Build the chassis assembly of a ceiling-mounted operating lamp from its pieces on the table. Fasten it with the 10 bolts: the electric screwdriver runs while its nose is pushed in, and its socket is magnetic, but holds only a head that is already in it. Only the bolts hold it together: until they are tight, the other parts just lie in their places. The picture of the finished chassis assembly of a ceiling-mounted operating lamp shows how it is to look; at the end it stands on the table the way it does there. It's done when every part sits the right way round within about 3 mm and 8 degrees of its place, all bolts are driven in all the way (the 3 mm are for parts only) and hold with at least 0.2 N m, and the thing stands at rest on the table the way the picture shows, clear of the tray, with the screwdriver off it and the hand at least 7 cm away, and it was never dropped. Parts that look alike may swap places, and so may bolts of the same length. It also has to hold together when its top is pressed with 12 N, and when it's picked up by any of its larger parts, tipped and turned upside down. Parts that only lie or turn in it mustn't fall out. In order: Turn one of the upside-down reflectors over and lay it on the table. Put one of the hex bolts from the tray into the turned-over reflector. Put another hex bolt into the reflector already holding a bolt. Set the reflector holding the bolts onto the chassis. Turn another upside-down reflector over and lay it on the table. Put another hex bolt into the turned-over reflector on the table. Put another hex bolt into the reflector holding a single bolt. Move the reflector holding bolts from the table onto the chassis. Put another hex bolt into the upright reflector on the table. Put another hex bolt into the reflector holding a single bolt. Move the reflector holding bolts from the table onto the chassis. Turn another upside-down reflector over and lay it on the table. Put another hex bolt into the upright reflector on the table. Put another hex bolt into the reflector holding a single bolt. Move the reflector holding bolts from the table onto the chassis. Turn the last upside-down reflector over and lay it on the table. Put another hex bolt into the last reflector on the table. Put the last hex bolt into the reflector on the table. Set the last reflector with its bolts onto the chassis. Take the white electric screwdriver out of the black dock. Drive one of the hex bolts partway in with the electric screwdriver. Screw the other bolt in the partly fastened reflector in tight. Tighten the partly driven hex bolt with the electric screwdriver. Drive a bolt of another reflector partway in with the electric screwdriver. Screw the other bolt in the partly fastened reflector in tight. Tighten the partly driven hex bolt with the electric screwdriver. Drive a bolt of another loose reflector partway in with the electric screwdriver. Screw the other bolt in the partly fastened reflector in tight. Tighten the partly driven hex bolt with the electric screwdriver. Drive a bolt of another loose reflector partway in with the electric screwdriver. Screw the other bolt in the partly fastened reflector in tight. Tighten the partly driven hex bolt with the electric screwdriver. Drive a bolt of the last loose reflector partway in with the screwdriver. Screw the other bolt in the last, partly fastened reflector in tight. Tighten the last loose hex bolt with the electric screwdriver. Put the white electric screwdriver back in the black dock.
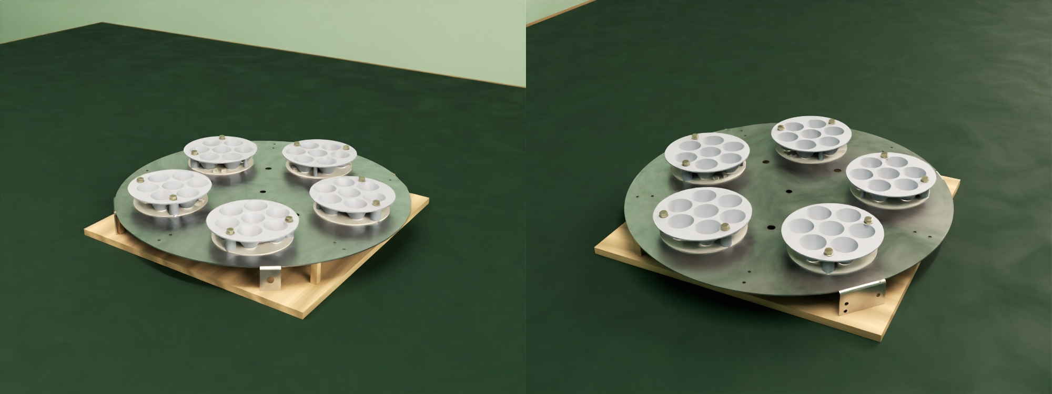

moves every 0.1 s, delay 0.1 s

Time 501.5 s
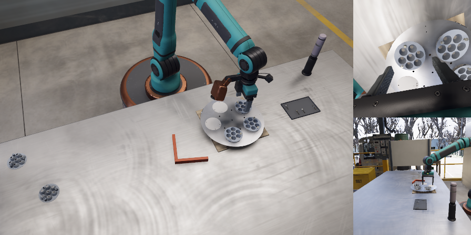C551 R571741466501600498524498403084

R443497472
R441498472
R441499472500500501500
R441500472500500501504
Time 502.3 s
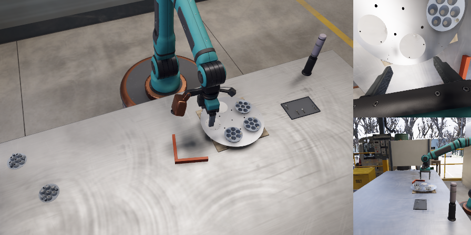C551 R530740445501600499524499403086

R440499471
R441499471
R441499471
R441500471
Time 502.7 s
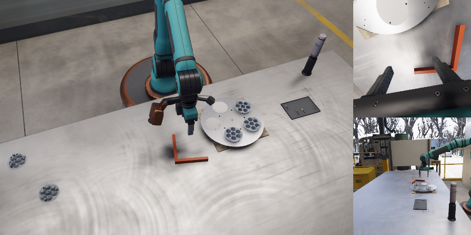C551 R509740435501600499524499403085

R441499471499500501504
R441499471
R441499471
R441499471
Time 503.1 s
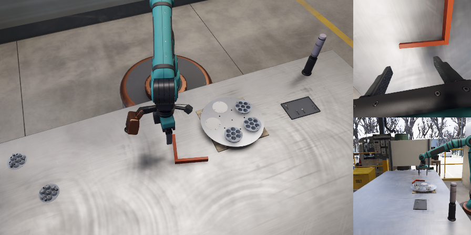C551 R488740424500600498524498403089

R442500471500500500500
R442500471
R441500471
R441500471500500501503
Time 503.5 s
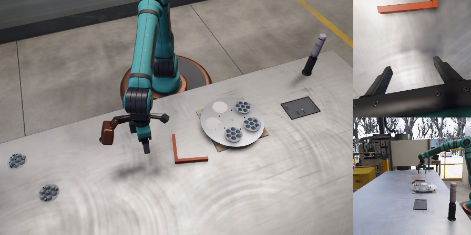C551 R468740413501600499524499403089

R442500471
R442500471
R442500471500500501496
R442499471
